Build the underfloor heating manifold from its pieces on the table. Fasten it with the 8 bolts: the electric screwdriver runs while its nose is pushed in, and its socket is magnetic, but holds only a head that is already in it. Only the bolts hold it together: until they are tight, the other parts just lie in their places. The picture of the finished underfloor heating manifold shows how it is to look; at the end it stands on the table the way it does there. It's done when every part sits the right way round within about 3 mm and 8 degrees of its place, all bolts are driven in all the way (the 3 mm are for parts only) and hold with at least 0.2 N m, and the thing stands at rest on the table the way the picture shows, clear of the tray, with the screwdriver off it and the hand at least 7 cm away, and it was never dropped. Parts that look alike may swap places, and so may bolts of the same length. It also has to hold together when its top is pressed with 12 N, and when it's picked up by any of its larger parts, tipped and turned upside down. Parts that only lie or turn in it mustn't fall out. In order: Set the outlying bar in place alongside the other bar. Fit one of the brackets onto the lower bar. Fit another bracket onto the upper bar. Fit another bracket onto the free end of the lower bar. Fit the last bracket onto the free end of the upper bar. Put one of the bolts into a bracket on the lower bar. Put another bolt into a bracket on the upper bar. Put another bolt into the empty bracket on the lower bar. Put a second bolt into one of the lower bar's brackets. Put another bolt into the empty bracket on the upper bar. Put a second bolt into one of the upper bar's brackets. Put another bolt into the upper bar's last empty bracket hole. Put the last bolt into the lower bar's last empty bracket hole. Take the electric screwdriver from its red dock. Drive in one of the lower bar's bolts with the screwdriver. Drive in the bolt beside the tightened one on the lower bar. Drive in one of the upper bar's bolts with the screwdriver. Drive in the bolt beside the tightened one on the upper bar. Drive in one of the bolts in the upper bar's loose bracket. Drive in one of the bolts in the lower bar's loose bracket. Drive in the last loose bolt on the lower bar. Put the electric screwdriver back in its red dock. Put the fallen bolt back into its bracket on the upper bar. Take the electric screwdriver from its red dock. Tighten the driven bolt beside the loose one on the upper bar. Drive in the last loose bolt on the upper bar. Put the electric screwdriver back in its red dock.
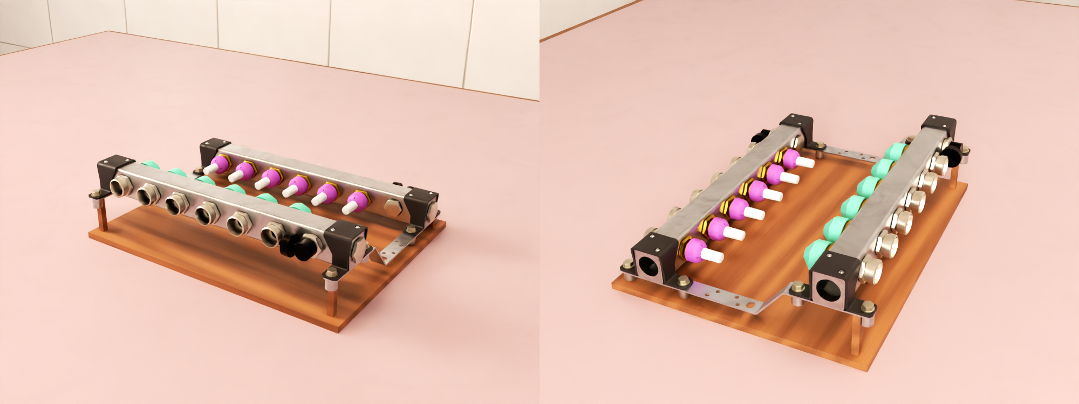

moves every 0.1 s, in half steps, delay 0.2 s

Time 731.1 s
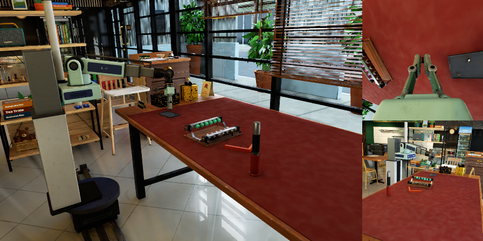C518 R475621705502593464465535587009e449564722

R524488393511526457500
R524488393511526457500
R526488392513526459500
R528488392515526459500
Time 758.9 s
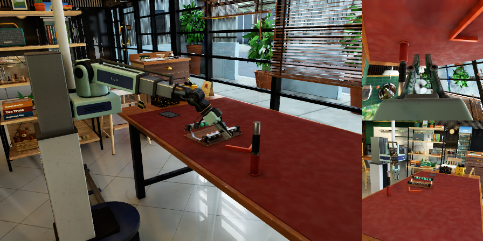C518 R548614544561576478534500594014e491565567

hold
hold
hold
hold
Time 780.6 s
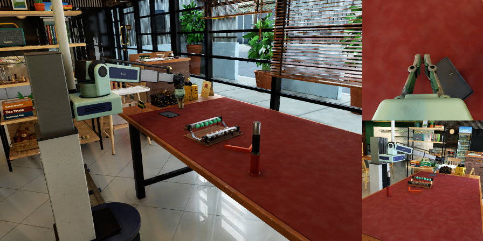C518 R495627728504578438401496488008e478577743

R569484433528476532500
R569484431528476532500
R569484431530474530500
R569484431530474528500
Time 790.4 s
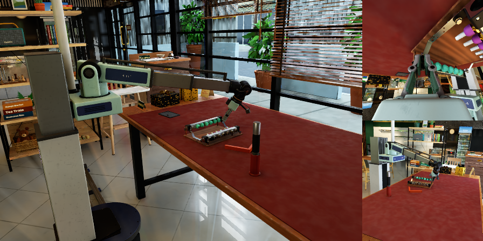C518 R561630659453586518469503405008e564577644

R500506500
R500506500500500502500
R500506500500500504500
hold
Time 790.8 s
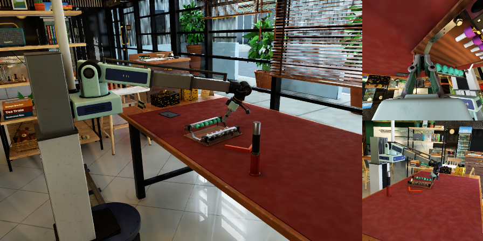C518 R561631659453586518469503405008e564578644

hold
hold
hold
hold
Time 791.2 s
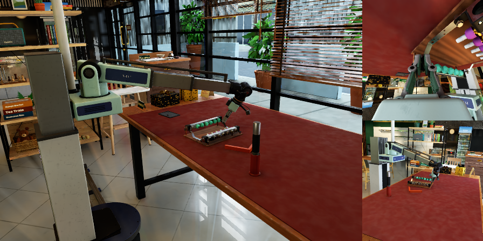C518 R561632659451585518469502405008e565578644

hold
hold
hold
hold
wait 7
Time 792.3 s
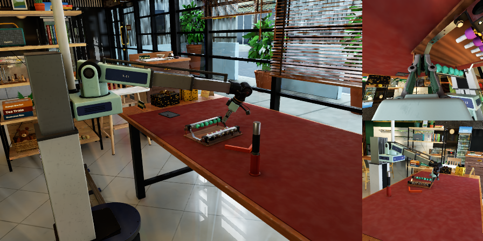C518 R561632659451585518469502405008e565578644

hold
hold
hold
hold
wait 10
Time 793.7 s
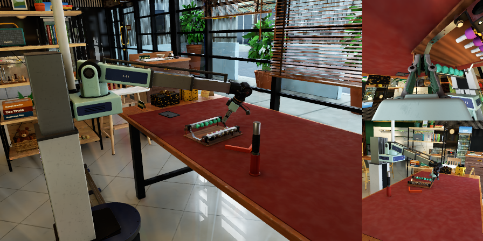C518 R561632659451585518469502405008e565578644

hold
hold
hold
hold
hold
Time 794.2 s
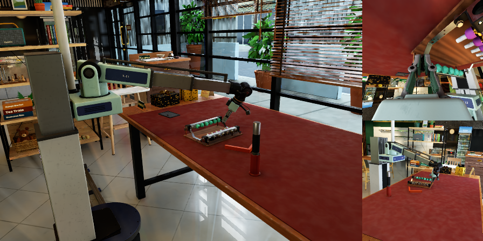C518 R561632659451585518469502405008e565578644

hold
hold
hold
hold
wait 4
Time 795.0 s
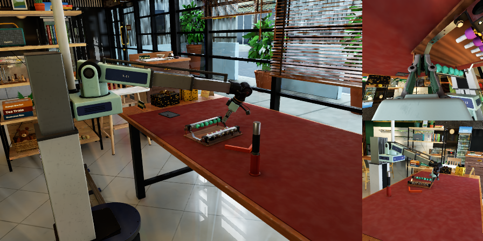C518 R561632659451585518469502405008e565578644

hold
hold
hold
hold
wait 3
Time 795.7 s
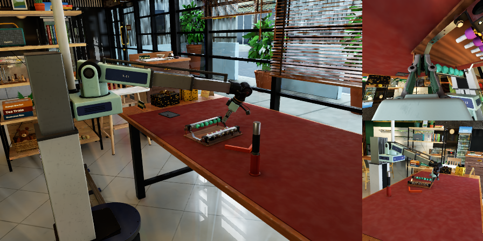C518 R561632659451585518469502405008e565578644

hold
hold
hold
hold
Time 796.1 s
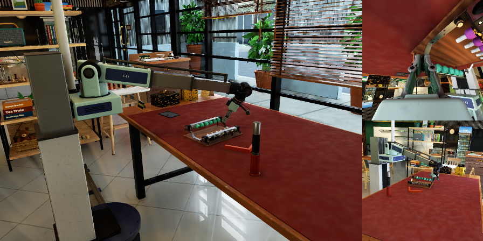C518 R561632659451585518469502405008e565578644

hold
hold
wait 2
R500500500500500500514
R500500500500500500505
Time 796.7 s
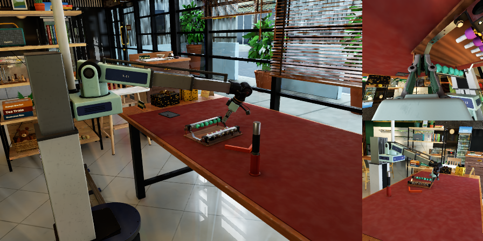C518 R561632659451585518469502405008e565578644

hold
hold
hold
hold
hold
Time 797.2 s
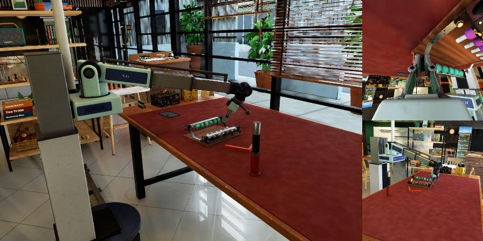C518 R561632659451585518469502405008e565578644

hold
hold
hold
hold
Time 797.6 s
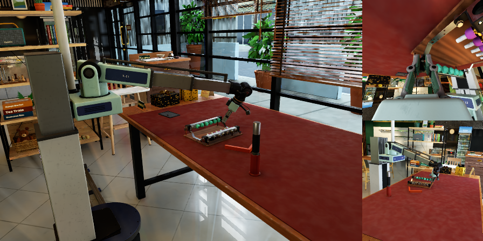C518 R561632659451585518469502405013e565578644

hold
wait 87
R504494498
R508486497
R516470497
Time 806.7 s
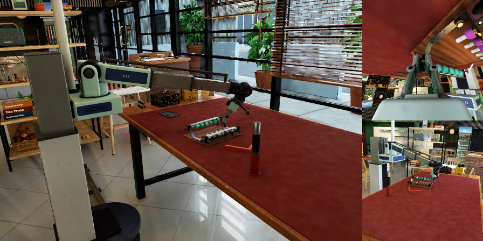C518 R561632659451585518469502405013e565578644

R520456497500500500504
R517446509502498498500
R508446525502498494500
R488456553507494486500
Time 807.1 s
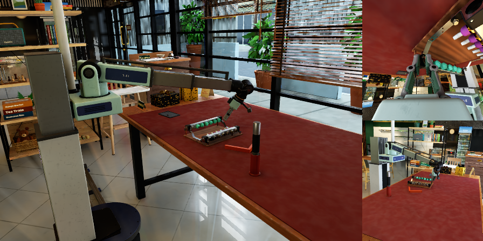C518 R564626658451586518469502405014e568573644

R468470580510492479500
R449482599512488469500
R436492606515484463500
R427500603517482459500
